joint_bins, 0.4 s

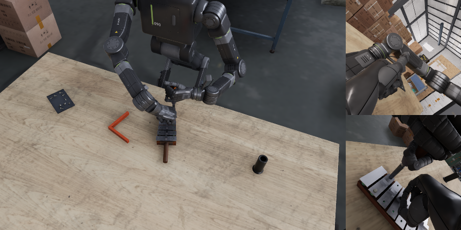R joints 74 -12 -88 42 110 -71 -81, 434 175 47, 0 0 -100, -59 81 0, 0, tips 18 40 105, 20 51 107, 7 44 64, -10 42 57, -22 41 52. L joints -6 28 1 115 118 -56 10, 344 118 210, -25 -96 8, -96 24 -12, 0, tips 66 -94 79, 22 -36 69, 5 -31 64, -11 -30 63, -30 -50 74. Torso joints 282. Base. Camera 1167 517 1083, -58 -25 -77, -40 91 1

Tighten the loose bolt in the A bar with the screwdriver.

128 128 128 128 128 128 128 0 128 128 128 128 128 128 128 128 128 128 128 128 128 128 128 128 127 127 127 128 128 127 0 128 128 128 128 128 128 128 128 128 128 128 128 128 128 128 128 128 128 128
